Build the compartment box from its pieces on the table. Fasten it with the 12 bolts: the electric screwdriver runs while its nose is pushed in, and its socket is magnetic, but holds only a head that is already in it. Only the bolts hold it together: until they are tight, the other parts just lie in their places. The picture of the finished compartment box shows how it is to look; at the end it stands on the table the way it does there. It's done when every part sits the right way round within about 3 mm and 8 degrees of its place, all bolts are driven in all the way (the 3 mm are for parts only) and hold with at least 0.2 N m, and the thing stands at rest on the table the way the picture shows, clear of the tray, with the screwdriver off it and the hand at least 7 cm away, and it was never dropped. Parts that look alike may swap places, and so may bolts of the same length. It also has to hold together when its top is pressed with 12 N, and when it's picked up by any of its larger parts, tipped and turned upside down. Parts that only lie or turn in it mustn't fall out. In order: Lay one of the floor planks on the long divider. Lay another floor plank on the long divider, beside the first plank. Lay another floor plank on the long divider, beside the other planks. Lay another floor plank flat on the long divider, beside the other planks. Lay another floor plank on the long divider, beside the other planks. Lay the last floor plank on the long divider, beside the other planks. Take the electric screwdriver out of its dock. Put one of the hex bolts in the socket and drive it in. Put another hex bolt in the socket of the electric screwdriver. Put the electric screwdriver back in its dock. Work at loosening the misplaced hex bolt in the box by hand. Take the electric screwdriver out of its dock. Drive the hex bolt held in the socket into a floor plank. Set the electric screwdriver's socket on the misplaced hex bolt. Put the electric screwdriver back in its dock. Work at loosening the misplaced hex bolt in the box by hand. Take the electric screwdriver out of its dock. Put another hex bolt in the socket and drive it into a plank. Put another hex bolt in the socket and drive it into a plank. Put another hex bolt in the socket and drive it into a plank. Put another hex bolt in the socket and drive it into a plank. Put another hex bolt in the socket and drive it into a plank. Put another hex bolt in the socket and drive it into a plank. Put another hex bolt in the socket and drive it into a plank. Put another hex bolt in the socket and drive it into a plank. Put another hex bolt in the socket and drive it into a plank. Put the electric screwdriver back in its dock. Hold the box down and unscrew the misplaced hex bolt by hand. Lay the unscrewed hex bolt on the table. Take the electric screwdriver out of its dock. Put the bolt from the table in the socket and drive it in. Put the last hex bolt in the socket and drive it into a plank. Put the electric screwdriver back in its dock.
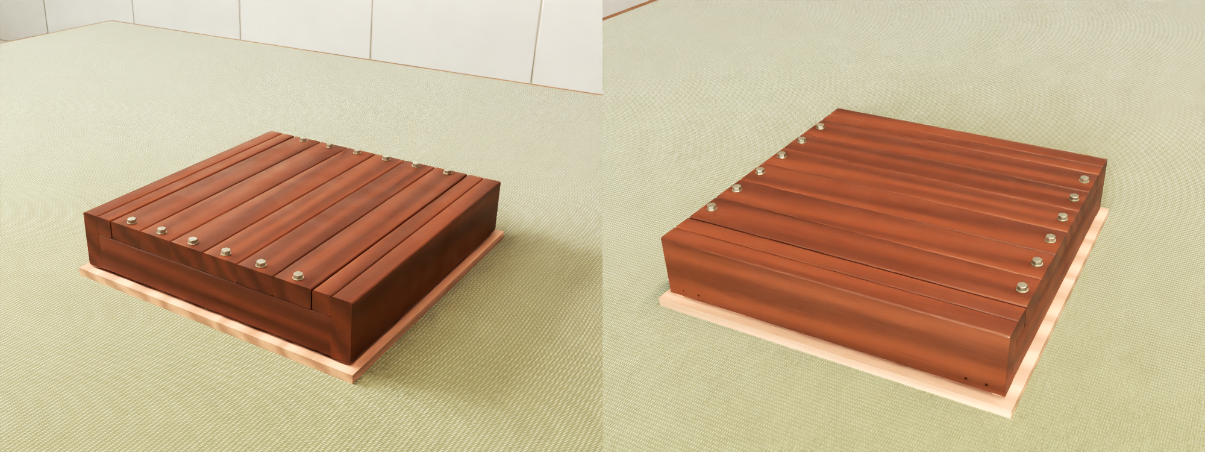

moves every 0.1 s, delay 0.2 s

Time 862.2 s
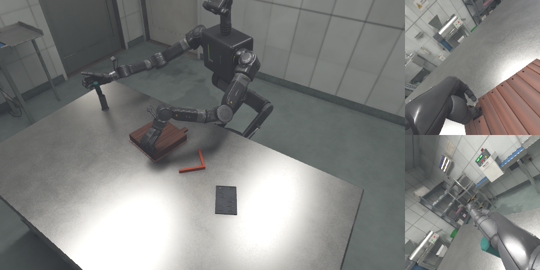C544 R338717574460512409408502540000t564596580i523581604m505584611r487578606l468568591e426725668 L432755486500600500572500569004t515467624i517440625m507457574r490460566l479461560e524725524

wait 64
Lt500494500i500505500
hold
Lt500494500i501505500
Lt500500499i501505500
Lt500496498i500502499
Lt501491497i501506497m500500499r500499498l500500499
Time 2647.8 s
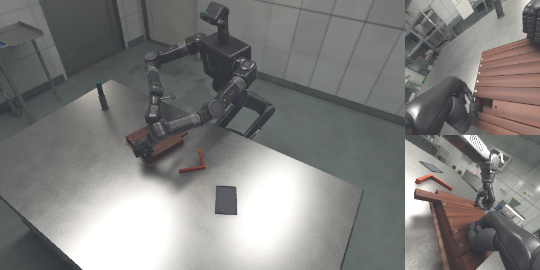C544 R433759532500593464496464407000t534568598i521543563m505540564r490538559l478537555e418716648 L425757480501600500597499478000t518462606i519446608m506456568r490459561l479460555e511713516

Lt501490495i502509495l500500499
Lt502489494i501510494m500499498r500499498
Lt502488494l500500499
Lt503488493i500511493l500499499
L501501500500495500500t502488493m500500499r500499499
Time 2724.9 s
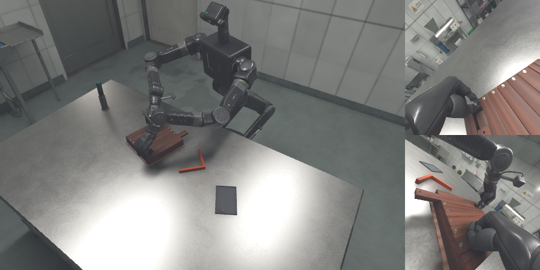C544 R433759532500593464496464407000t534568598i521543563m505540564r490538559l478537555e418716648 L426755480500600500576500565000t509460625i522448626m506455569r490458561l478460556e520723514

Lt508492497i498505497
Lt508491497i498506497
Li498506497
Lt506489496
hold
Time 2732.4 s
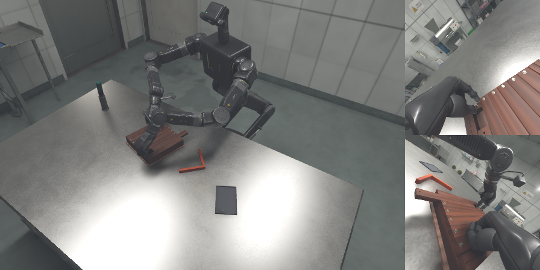C544 R433759532500593464496464407000t534568598i521543563m505540564r490538559l478537555e418716648 L426755479500600500576500565000t508462626i525446626m506455569r490458561l478460556e520722514

hold
Lt507495498i498506497
Lt507494498i498506497
Lt508493497i498507497
Lt508491497i498507497
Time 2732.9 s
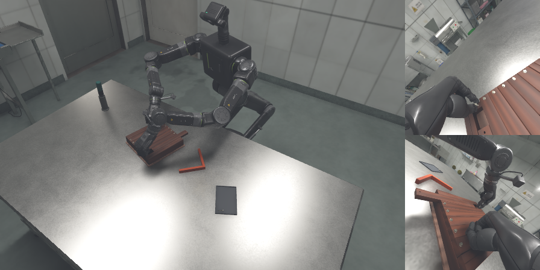C544 R433759532500593464496464407000t534568598i521543563m505540564r490538559l478537555e418716648 L426755479500600500576500565000t510461625i521448626m506455569r490458561l478460556e520723514

Li498507497
Rt497489510 Lt507490497i499507497
hold
Lt503501499i499495500
Lt502504499i499493500
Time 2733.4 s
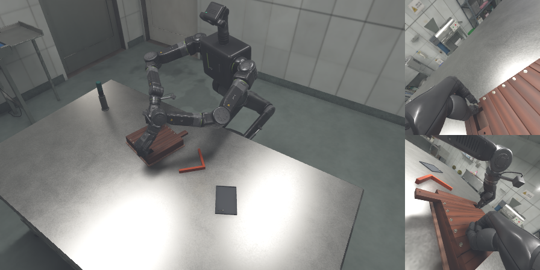C544 R433759532500593464496464407000t534568598i521543563m505540564r490538559l478537555e418716648 L426755479500600500576500565000t513463625i517449625m506455569r490458561l478460556e520723514

Li500493500
Rt498489509 Lt496502500i503496499
Lt492499500i507500500
Lt490495500i509504500
Lt493494500i506506500
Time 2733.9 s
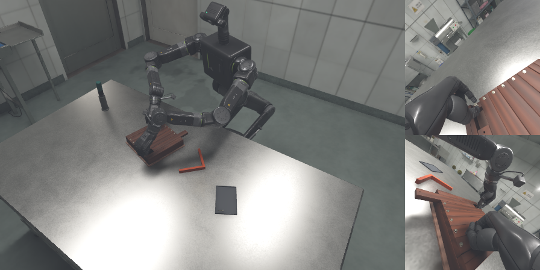C544 R433759532500593464496464407000t534568598i521543563m505540564r490538559l478537555e418716648 L426755480500600500576500565004t515467624i517442625m506455569r490458561l478460556e520723514

Lt499493500i501506499
Lt504491499i497509498
Lt507490498i495511497
Lt507494499i496506498
Lt507495499
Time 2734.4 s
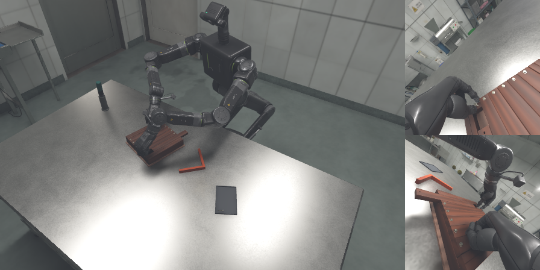C544 R433759532500593464496464407000t534568598i521543563m505540564r490538559l478537555e418716648 L426755479500600500576500565000t509461625i525449625m506455569r490458561l478460556e520722514

hold
Lt507493498i498506497
Li497507497
L500498500t506491497
Li498508497
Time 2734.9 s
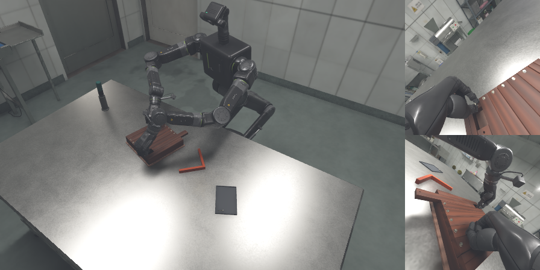C544 R433759532500593464496464407000t534568598i521543563m505540564r490538559l478537555e418716648 L426755480500600500576500565000t512462626i521448626m506455569r490458561l478460556e520723514

Lt505490496
hold
Lt501501499i500498500
Lt501504500i500495500
Lt500504500i499495500
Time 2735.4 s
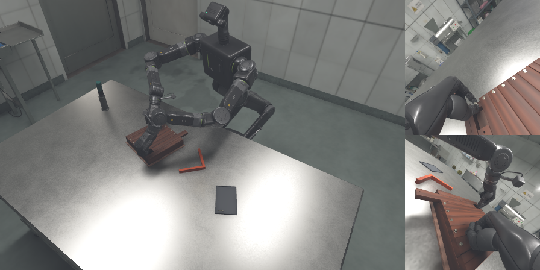C544 R433759532500593464496464407000t534568598i521543563m505540564r490538559l478537555e418716648 L426755479500600500576500565000t515463625i516447626m506455569r490458561l478460556e520723514

Lt498503500i502497500
Lt493500500i506500500
Lt490496500i509503500
Lt491494500i508505500
Lt497493499i503506499
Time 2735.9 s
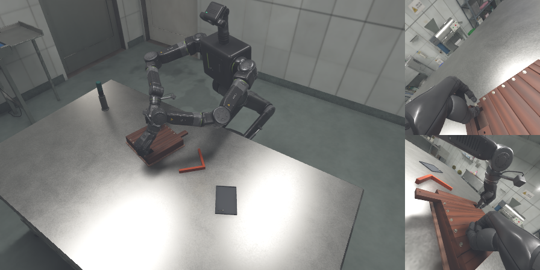C544 R433759532500593464496464407000t534568598i521543563m505540564r490538559l478537555e418716648 L426754480500600500576500565004t513467625i519442626m506455569r490458561l478460556e520722514

Lt503492499i498508499
Lt506490498i495511497
Lt508494499i495509497
Lt507495499
Li497505498
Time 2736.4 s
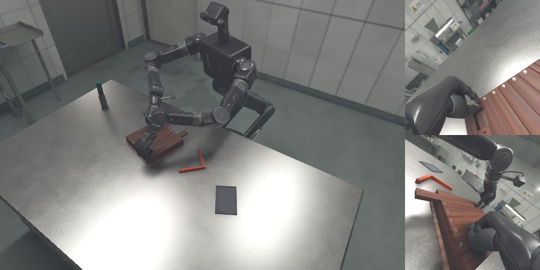C544 R433759532500593464496464407000t534568598i521543563m505540564r490538559l478537555e418716648 L426755479500600500576500565000t509460625i524450626m506455569r490458561l478460556e520722514

Lt506493498
Lt506492497i497506497
hold
Rt499489509 Lt506491497i498508497
Li499508497
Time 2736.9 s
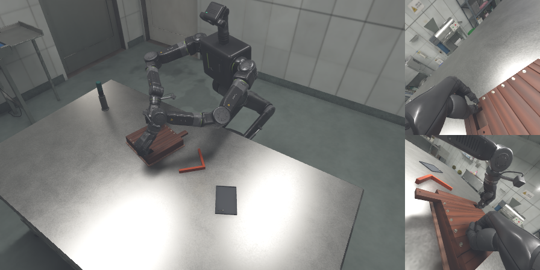C544 R433759532500593464496464407000t534568598i521543563m505540564r490538559l478537555e418716648 L426755480500600500576500565000t512462625i520448626m506455569r490458561l478460556e520723514

Lt504490497
Rt498489509 Lt500500499i499499500
Lt500502499i499496500
Lt500504500i499495500
Lt498503500i500496500
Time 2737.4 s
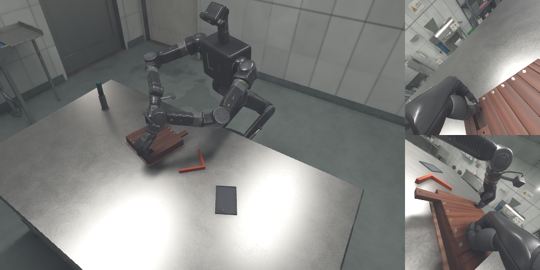C544 R433759532500593464496464407000t534568598i521543563m505540564r490538559l478537555e418716648 L426755480500600500576500565000t517464625i517446626m506455569r490458561l478460556e520723514

Lt494501500i504498500
Lt491498500i508502500
Lt490495500i509505500
Lt494494500i505506500
Lt500492499i500507499
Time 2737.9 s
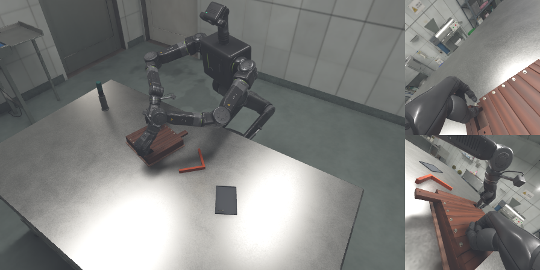C544 R433759532500593464496464407000t534568598i521543563m505540564r490538559l478537555e418716648 L426754479500600500576500565003t511467625i521442626m506455569r490458561l478460556e520722514

Lt505490498i496510497
Lt507490498i495511497
Lt507495499i496505498
Lt507495499
Lt507494498
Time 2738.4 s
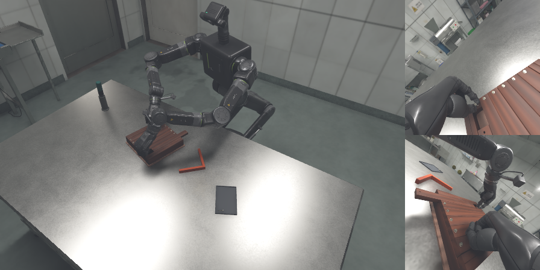C544 R433759532500593464496464407000t534568598i521543563m505540564r490538559l478537555e418716648 L426755479500600500576500565000t509460625i524450625m506455569r490458561l478460556e520722514

Li498506497
Lt507492497i498507497
Li498508497
Lt506491497i498508497
hold
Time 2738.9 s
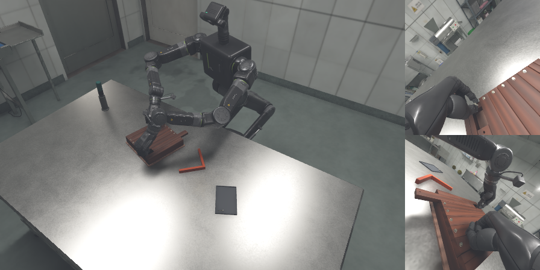C544 R433759532500593464496464407000t534568598i521543563m505540564r490538559l478537555e418716648 L426755479500600500576500565000t512462625i519447626m506455569r490458561l478460556e520723514

hold
Lt501501499i500498500
Lt500504499i499495500
Lt500504500i499495500
Lt497502500i503497500
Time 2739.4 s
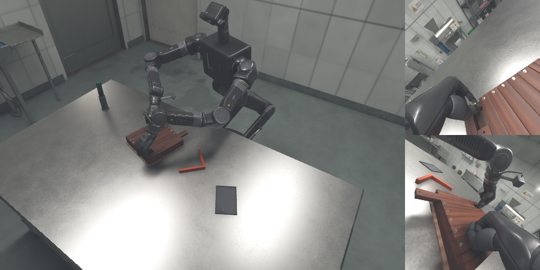C544 R433759532500593464496464407000t534568598i521543563m505540564r490538559l478537555e418716648 L426755479500600500576500565000t516463625i516447626m506455569r490458561l478460556e520723514

Lt493499500i507500500
Lt490496500i509504500
Lt492495500i507505500
Lt498494499i502506499
Lt503491499i497508498
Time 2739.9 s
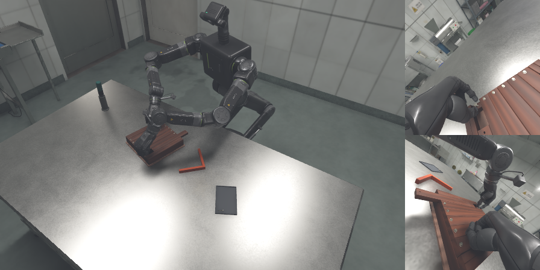C544 R433759532500593464496464407000t534568598i521543563m505540564r490538559l478537555e418716648 L426754479500600500576500565003t511466625i521442626m506455569r490458561l478460556e520722514

Lt506490498i494511497
Lt508494499i496508498
Li497505498
Rt497489509 Lt507494499
Lt506493498
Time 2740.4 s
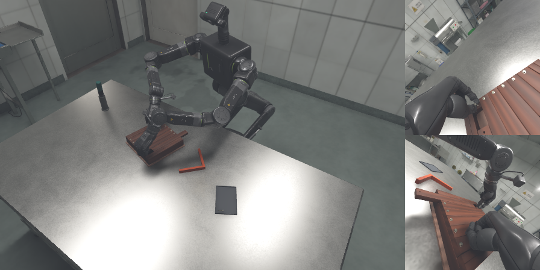C544 R433759532500593464496464407000t534568598i521543563m505540564r490538559l478537555e418716648 L426755480500600500576500565000t510461625i522448626m506455569r490458561l478460556e520723514

Lt506492497i498507497
Lt506491497
Lt506491497i498508497
Rt498489509
hold
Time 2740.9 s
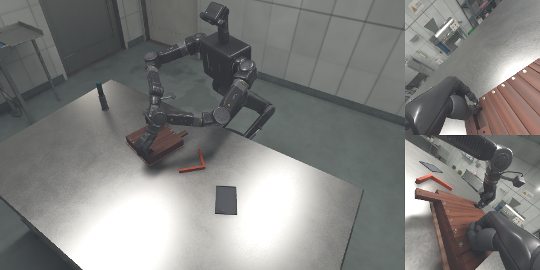C544 R433759532500593464496464407000t534568598i521543563m505540564r490538559l478537555e418716648 L426755479500600500576500565000t513462625i519447626m506455569r490458561l478460556e520723514

Lt501500500i499499500
Lt501503500i499496500
Lt501504499i499495499
Lt499503499i501496499
Lt494501499i505499500
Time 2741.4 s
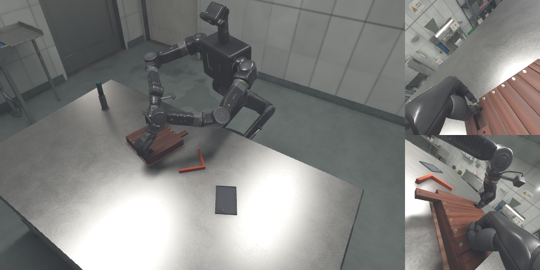C544 R433759532500593464496464407000t534568598i521543563m505540564r490538559l478537555e418716648 L426755479500600500576500565000t515464625i516445626m506455569r490458561l478460556e520723514

Lt490497500i508502501
Lt490495500i508505500
Lt495494500i504506500
Lt501492500i499507499
Lt506490498i496510497
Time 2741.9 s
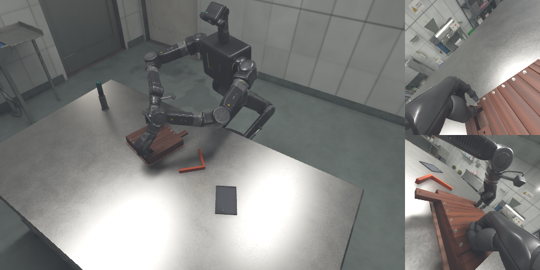C544 R433759532500593464496464407000t534568598i521543563m505540564r490538559l478537555e418716648 L426754479500600500576500565002t508466625i523443626m506455569r490458561l478460556e520722514

Lt507490498i495511497
Lt507495499i497505499
Lt507496499
Li498506497
Lt507493498i498506497
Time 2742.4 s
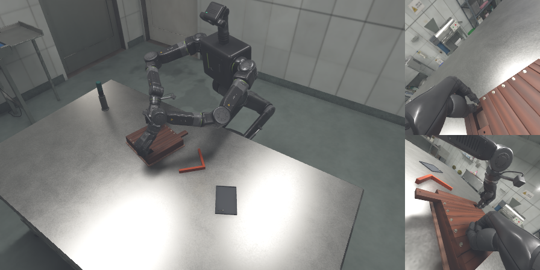C544 R433759532500593464496464407000t534568598i521543563m505540564r490538559l478537555e418716648 L426755479500600500576500565000t509459625i522448626m506455569r490458561l478460556e520722514

Lt507492497i497506497
Lt508491497i498506497
hold
Li500507497
Lt506489496
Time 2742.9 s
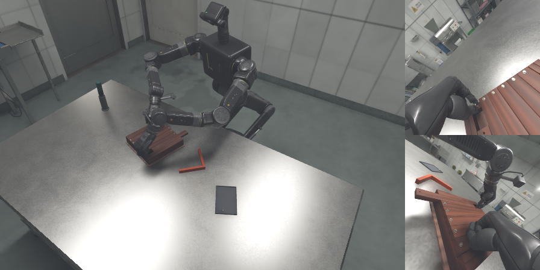C544 R433759532500593464496464407000t534568598i521543563m505540564r490538559l478537555e418716648 L426755479500600500576500565000t512463625i518449626m506455569r490458561l478460556e520723514

Lt502501499i498495500
Lt502504499i498492500
Lt501503500i499493500
Lt496502500i503496499
Lt492498500i508500500
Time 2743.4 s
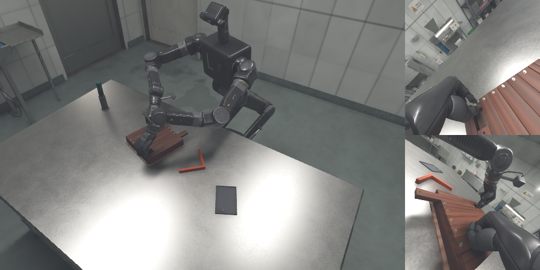C544 R433759532500593464496464407000t534568598i521543563m505540564r490538559l478537555e418716648 L426755480500600500576500565001t515466625i516445626m506455569r490458561l478460556e520723514

Lt490495500i509504500
Lt493494500i506506500
Lt499493499i501506499
Lt504491499i496509498
Lt507490498i495511497
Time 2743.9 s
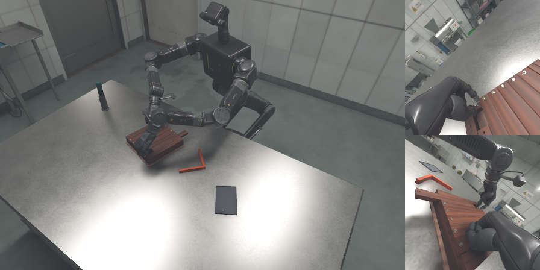C544 R433759532500593464496464407000t534568598i521543563m505540564r490538559l478537555e418716648 L426754480500600500576500565000t507465625i526445626m506455569r490458561l478460556e520722514

Lt507494499i496507498
Lt507495499
hold
Lt507493498i498506497
Lt507492497
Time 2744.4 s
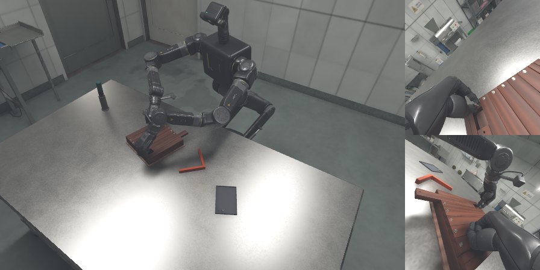C544 R433759532500593464496464407000t534568598i521543563m505540564r490538559l478537555e418716648 L426755479500600500576500565000t510461625i522449626m506455569r490458561l478460556e520723514

Li498507497
Lt506491497i498508497
hold
Lt505490497
Lt502501500i499498500
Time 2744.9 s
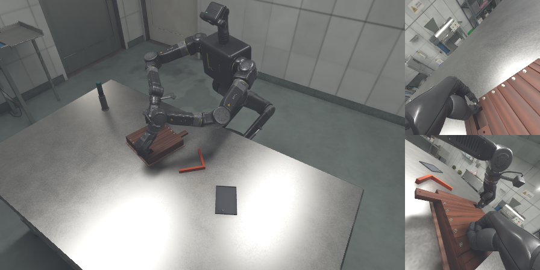C544 R433759532500593464496464407000t534568598i521543563m505540564r490538559l478537555e418716648 L426755479500600500576500565000t514462625i518447626m506455569r490458561l478460556e520723514

Lt501504500i499495500
Lt500505499i499495500
Lt497503499i501497500
Lt493500500i506500500
Lt490496500i509503500
